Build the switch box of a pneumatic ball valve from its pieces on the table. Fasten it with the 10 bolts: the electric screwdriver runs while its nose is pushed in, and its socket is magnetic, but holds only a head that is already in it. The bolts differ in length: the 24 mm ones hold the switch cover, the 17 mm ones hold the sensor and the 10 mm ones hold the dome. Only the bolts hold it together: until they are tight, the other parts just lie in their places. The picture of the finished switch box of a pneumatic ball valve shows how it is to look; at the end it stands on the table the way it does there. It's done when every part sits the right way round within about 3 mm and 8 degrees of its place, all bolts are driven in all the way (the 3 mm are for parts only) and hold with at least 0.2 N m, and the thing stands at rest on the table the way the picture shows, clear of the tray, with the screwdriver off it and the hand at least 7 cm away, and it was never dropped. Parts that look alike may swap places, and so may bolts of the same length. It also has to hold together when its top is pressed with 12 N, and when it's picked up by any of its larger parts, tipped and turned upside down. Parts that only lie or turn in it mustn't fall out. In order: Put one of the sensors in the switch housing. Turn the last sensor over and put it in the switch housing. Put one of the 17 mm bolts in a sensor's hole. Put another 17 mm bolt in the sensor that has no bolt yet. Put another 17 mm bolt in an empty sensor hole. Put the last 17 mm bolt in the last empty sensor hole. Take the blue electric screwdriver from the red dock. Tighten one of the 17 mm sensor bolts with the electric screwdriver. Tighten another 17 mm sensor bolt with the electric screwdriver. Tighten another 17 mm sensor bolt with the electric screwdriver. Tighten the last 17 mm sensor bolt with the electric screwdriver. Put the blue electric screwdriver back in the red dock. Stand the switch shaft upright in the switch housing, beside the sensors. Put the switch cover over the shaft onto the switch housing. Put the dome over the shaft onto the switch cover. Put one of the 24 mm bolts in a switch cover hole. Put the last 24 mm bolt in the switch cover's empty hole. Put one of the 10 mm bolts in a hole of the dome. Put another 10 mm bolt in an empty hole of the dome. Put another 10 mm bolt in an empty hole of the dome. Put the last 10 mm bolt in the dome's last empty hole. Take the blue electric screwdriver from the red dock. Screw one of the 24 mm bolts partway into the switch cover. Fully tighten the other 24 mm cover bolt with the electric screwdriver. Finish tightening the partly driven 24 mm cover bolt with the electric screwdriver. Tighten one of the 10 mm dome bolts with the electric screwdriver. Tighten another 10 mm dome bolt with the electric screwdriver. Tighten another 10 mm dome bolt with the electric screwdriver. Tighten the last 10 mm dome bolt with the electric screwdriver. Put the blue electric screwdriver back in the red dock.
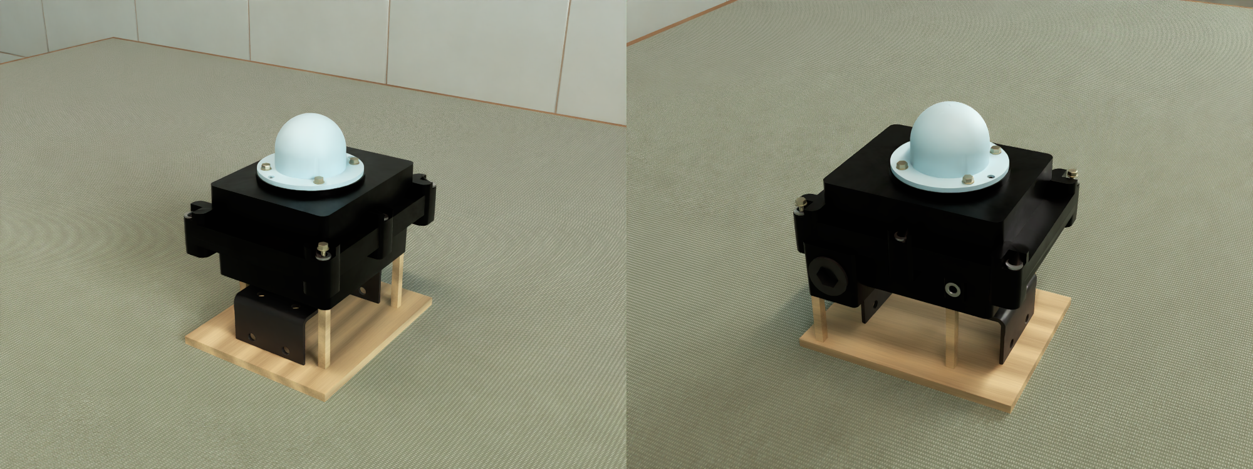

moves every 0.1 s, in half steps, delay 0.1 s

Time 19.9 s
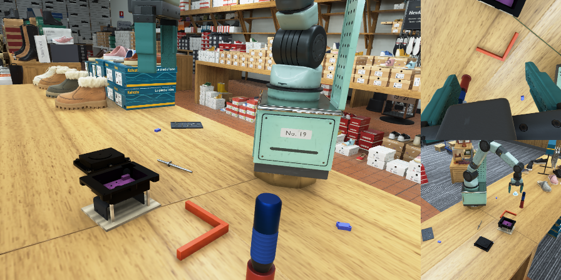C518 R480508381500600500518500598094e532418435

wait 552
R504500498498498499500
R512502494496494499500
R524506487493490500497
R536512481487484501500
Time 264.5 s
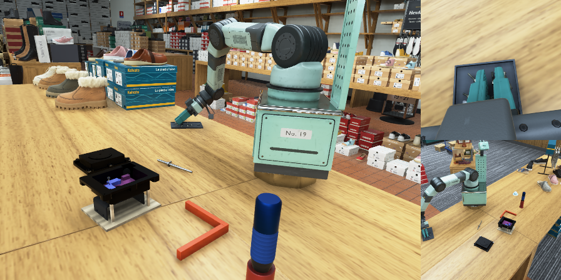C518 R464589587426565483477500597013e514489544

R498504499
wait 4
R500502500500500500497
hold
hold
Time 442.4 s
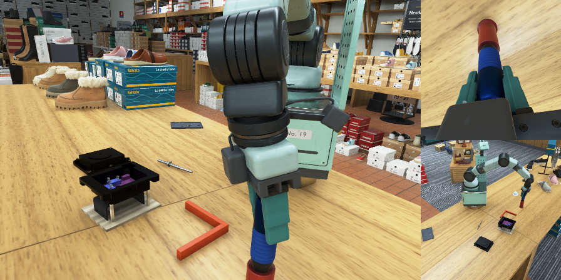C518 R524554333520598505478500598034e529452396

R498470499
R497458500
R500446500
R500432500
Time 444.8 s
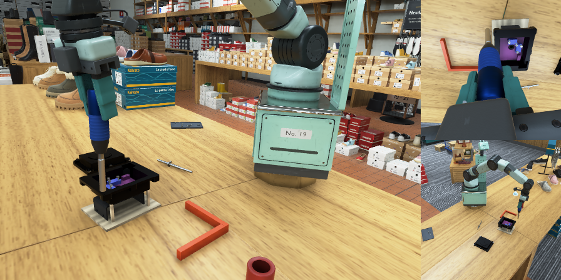C518 R452529381509598516415500553034e502445425

R453508562504480498500
R470512542504486498500
R480512528503492500500
R492510511
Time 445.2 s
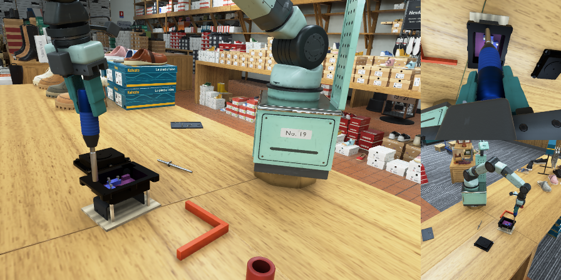C518 R444531392509598519409500542034e497446431

R499508502
hold
hold
hold
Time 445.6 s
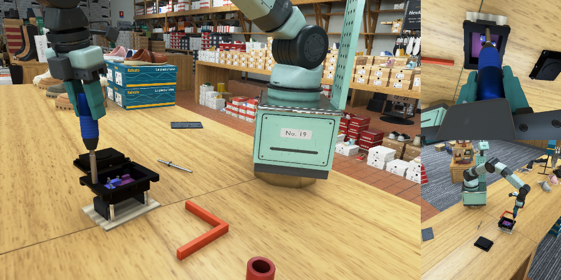C518 R443533394509598520409500541034e496447431

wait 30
R500500500
R500504500
R500504500
R500502500
R500500500
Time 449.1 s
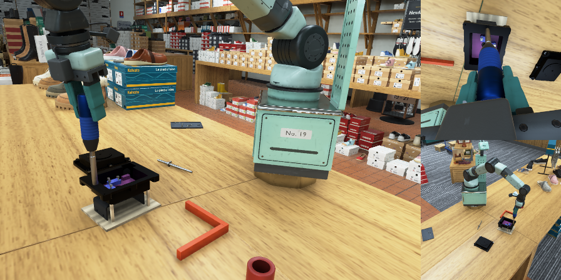C518 R443534394509598520409500541034e496447431

R500502500
R500502500
R500502500
hold
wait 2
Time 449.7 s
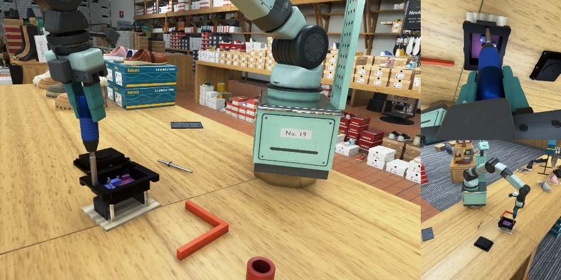C518 R443535394509598520409500541034e496448431

hold
hold
hold
hold
hold
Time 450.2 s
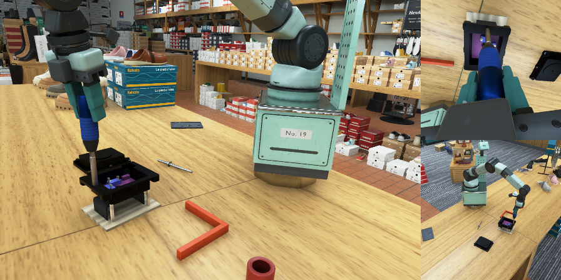C518 R443535394509598520409500541034e496448431

hold
hold
hold
hold
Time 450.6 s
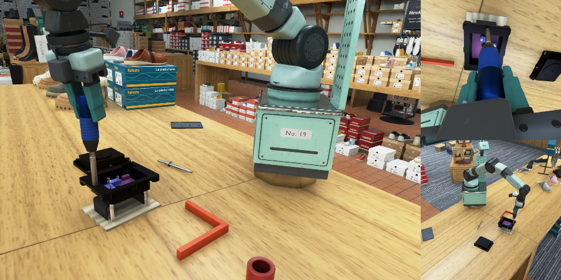C518 R443535394509598520409500541034e496448431

hold
hold
hold
hold
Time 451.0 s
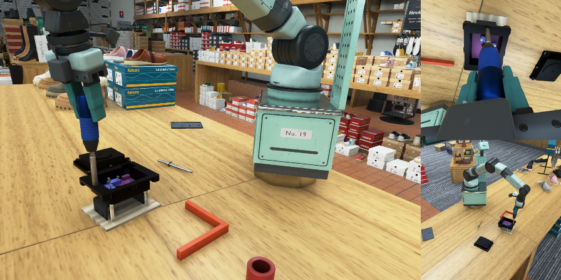C518 R443535394509598520409500541034e496448431

hold
hold
hold
hold
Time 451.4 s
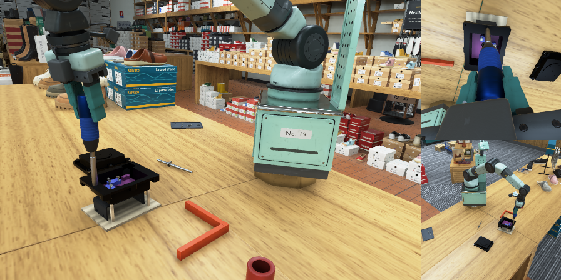C518 R443535394509598520409500541034e496448431

hold
hold
hold
hold
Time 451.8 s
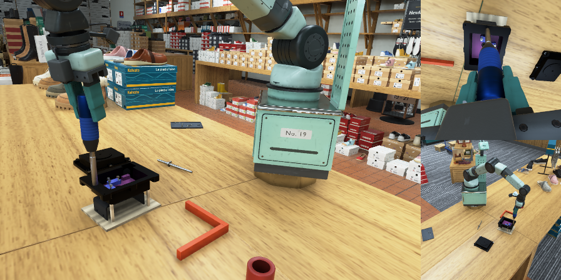C518 R443535394509598520409500541034e496448431

hold
hold
hold
hold
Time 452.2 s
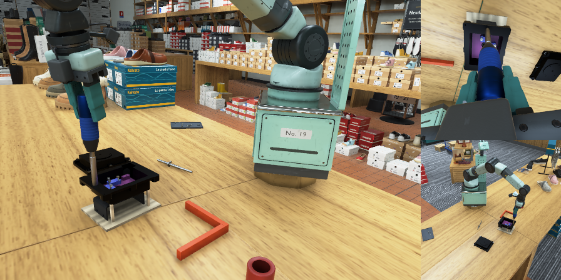C518 R443535394509598520409500541034e496448431

hold
hold
hold
hold
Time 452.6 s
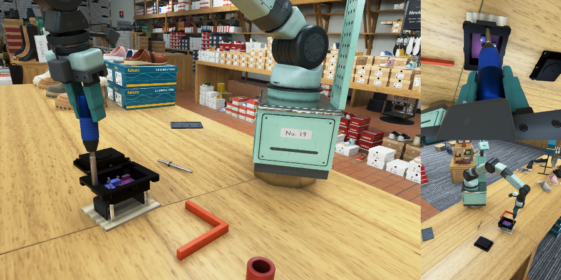C518 R443535394509598520409500541034e496448431

hold
hold
hold
hold
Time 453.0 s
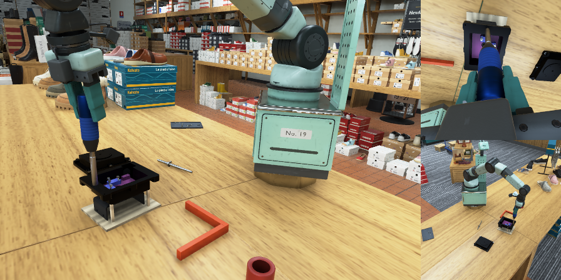C518 R443535394509598520409500541034e496448431

hold
hold
hold
hold
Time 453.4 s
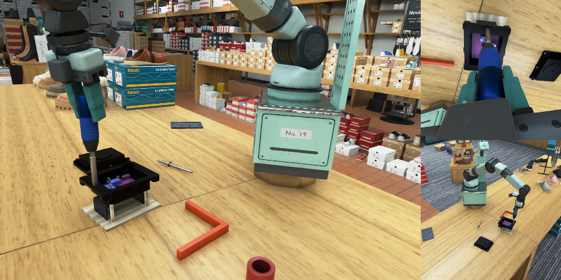C518 R443535394509598520409500541034e496448431

hold
hold
hold
hold
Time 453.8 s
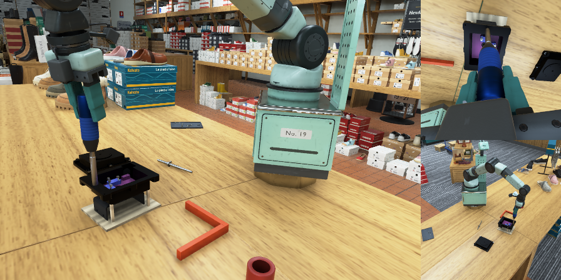C518 R443535394509598520409500541034e496448431

hold
hold
hold
hold
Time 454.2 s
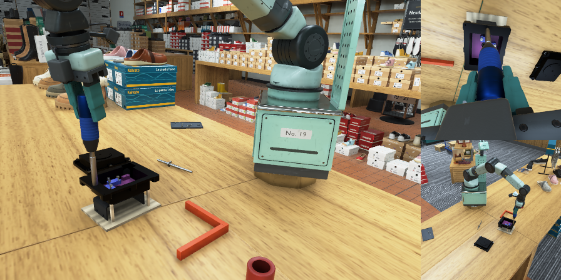C518 R443535394509598520409500541034e496448431

hold
hold
hold
hold
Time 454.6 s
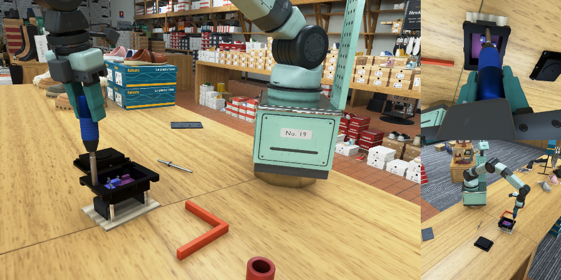C518 R443535394509598520409500541034e496448431

hold
hold
hold
hold
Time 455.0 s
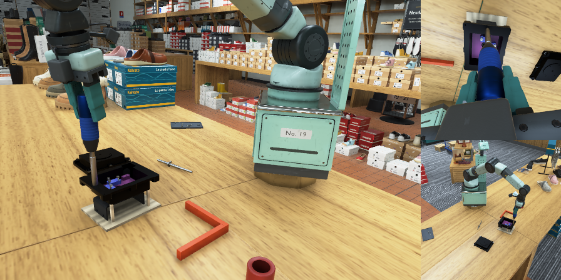C518 R443535394509598520409500541034e496448431

hold
hold
hold
hold
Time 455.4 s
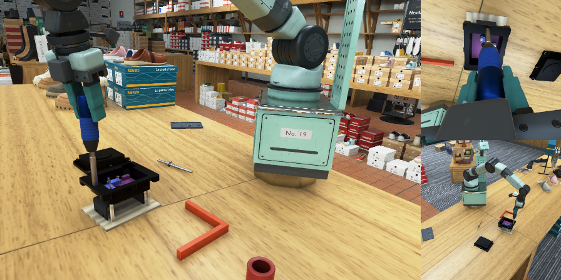C518 R443535394509598520409500541034e496448431

hold
hold
R500500500
R500498500
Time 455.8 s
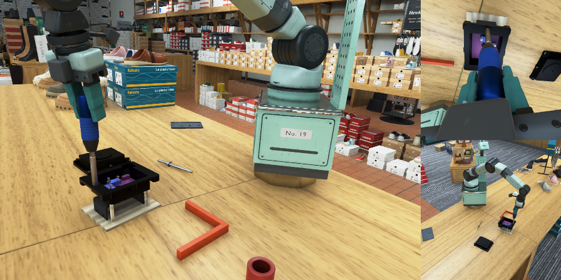C518 R443535394509598520409500541034e496448431

R506496502
R514494505
R524494505
R528498505
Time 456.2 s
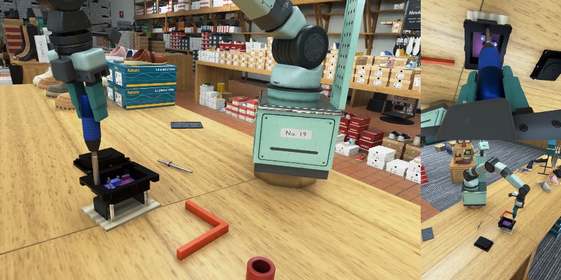C518 R444534394509598520409500541034e497446432

R525502503
R513502502501500498500
hold
R500500500
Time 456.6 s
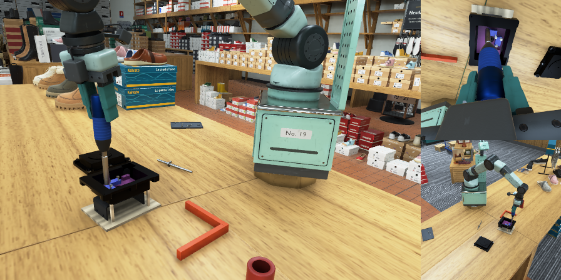C518 R449535395509598520409500541034e499443433

hold
hold
R500498500
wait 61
R502500501
R502500504
R503502507
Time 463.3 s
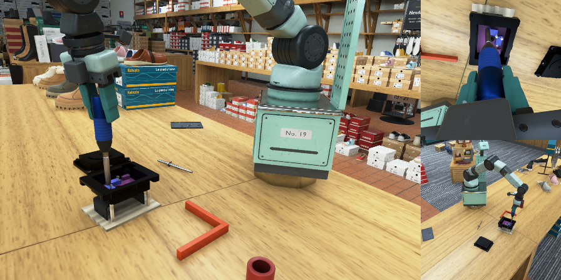C518 R449535395509598520409500541034e499443432

R503502507
R503504507
R503502507
R502502504
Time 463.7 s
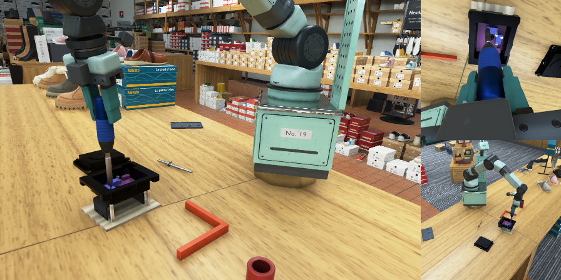C518 R450536397509598520409500541034e499442433

hold
R500500500
R500502500
hold
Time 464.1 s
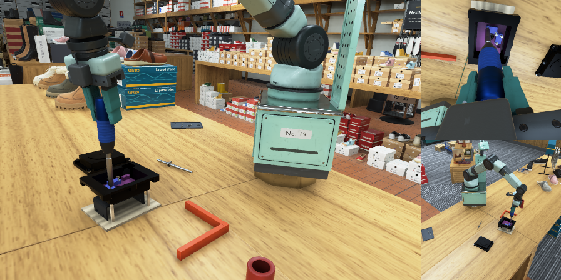C518 R450536397509598520409500541034e499442433

R500502500
hold
hold
hold
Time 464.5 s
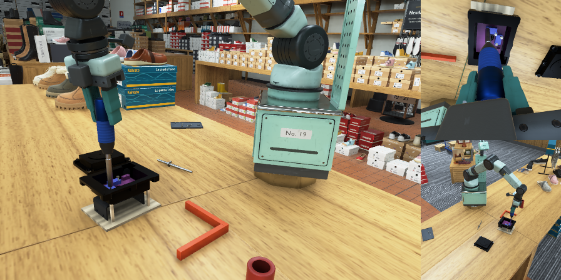C518 R450537397509598520409500541034e499442433

hold
hold
hold
hold
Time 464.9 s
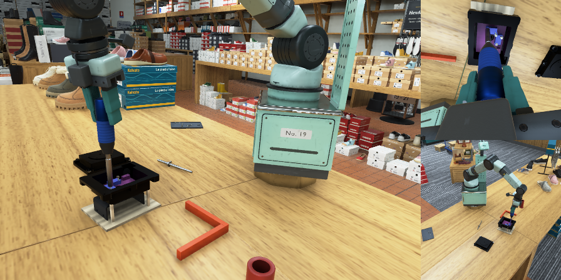C518 R450537397509598520409500541034e499442433

hold
hold
R500500500
hold
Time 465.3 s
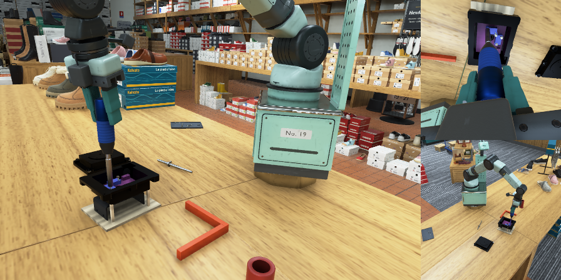C518 R450537397509598520409500541034e499442433

hold
hold
R501500498
hold
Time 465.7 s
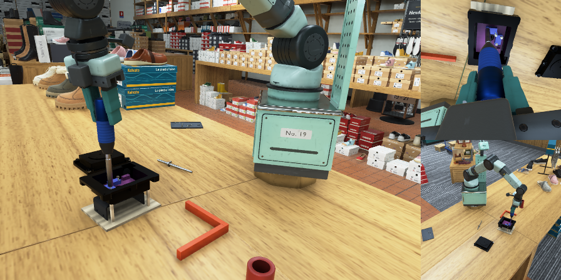C518 R450537397509598520409500541034e499442433

R503500500
hold
R500500503
hold
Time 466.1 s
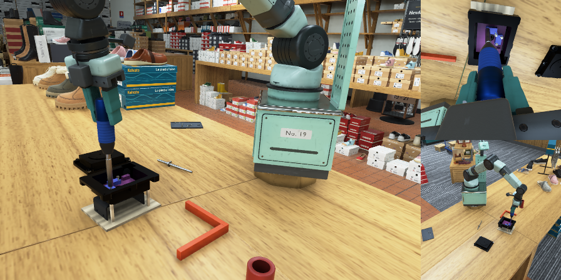C518 R450537397508598520409499541034e499442433

hold
hold
R500500500
hold
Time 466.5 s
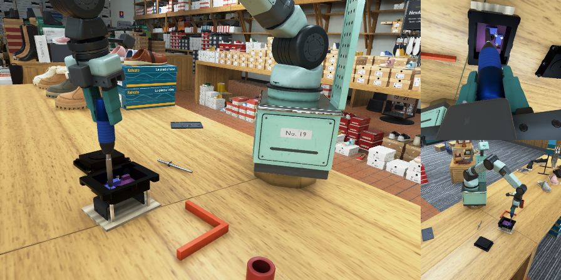C518 R450537397509598520409500541034e499442434

hold
hold
R500500500
hold
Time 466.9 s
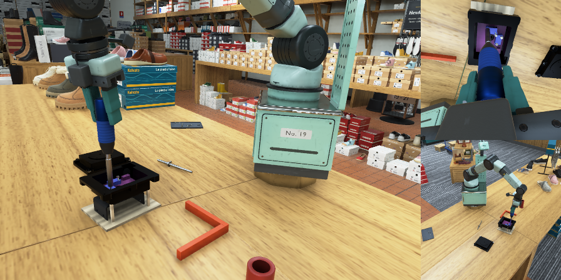C518 R450537397509598520409500541034e499442433

R498500499
R498500499500504500500
R500500500500510500500
R500500500500516500500
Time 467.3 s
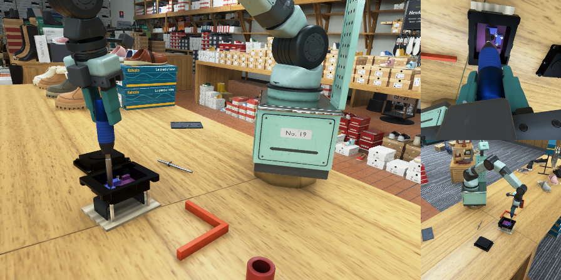C518 R450537397510598520410500543034e499443433

R498500499500520500500
R498500499500520500500
R498500499500520500500
R501500498499520502500
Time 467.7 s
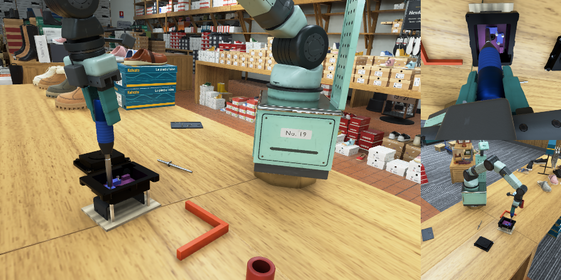C518 R450537397513597518417500555034e498443433

R501500498499520502500
R502498497500520500500
R501500498500520500500
R503500500500520500500
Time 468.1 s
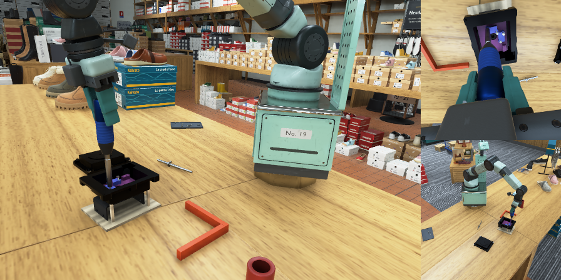C518 R450537396514598517424500565034e498444433

R503500500498522499500
R501500498498526499500
R501500498500530500500
R501500498500528500500
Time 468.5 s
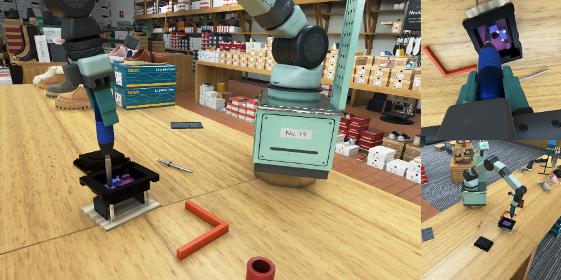C518 R450537396517598514436500577034e498444433

R501500498498522499500
R500502500498512499500
hold
hold
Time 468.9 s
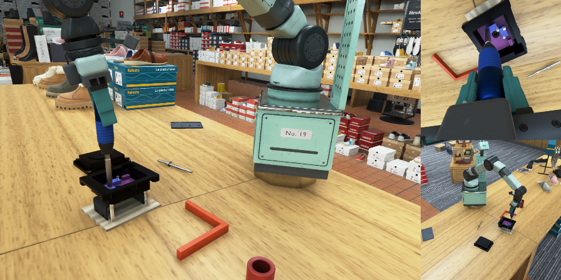C518 R450537396519598511450500586034e498444433

hold
hold
hold
hold
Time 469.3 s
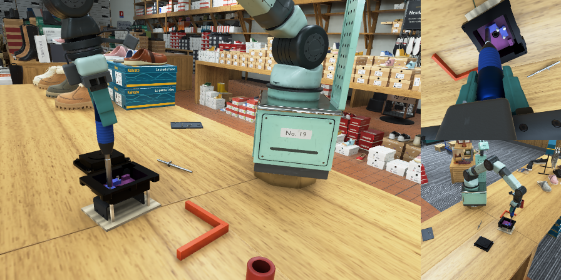C518 R450537396519598511450500586034e498444433

hold
hold
hold
hold
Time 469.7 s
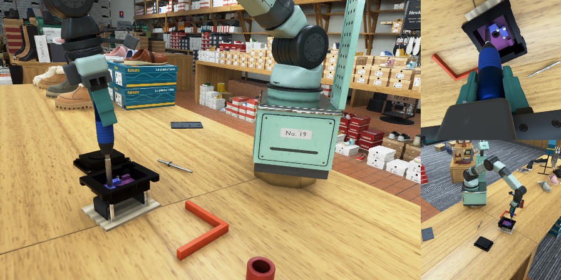C518 R450537396519598511450500586034e498444433

hold
hold
hold
hold
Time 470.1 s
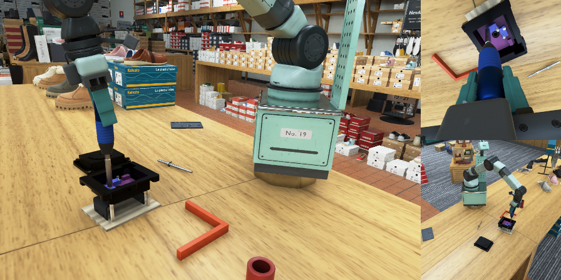C518 R450537396519598511450500586034e498444433

hold
hold
hold
hold
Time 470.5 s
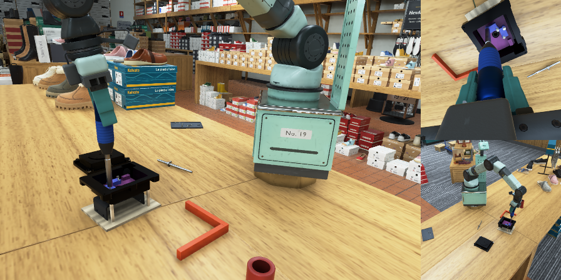C518 R450537396519598511450500586034e498444433

hold
hold
hold
hold
